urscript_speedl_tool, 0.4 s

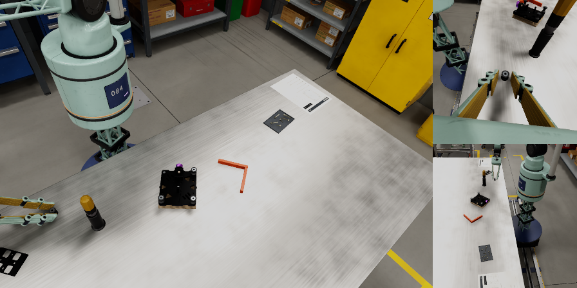R -511 981 464, 62 70 35, 48 0 -88, 38. Base. Camera 1011, 7 76 64, 100 -9 0

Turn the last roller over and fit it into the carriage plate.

speedl(in_tool([0.000, 0.000, 0.000, 0.00, 0.00, 0.00]), a=5)
rq_move(240)
set_base([0.000, 0.000, 0.000])
